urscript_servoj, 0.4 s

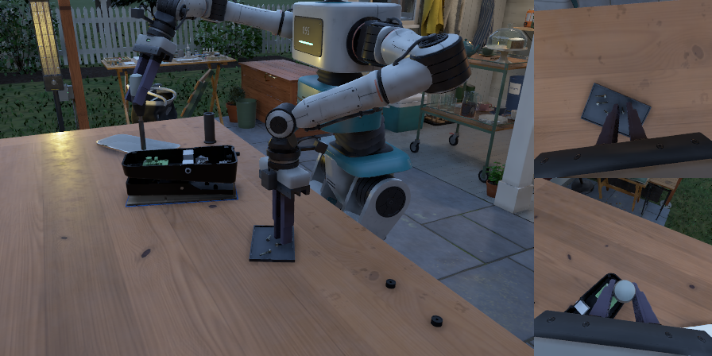R joints 104 19 -95 80 -96 67 -140, 622 -11 1025, 46 22 -86, 42 -91 0, 37. L joints 99 80 -124 116 -100 67 50, 351 392 788, 0 0 -100, -21 98 1, 17. Torso joints 344. Base. Camera 646 1205 1282, -28 -88 -38, -95 30 0
servoj([1.8092, 0.3230, -1.6629, 1.4024, -1.6742, 1.1695, -2.4407]) # right
rq_move(182) # right
servoj([1.7209, 1.3915, -2.1561, 2.0236, -1.7481, 1.1725, 0.8677]) # left
rq_move(221) # left
set_torso([0.344])
set_base([0.000, 0.000, 0.0000])

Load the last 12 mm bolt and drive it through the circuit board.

servoj([1.8105, 0.3228, -1.6621, 1.4028, -1.6737, 1.1707, -2.4405]) # right
rq_move(202) # right
servoj([1.6838, 1.3717, -2.1676, 2.0068, -1.7694, 1.1267, 0.8804]) # left
set_base([0.000, 0.000, 0.0004])
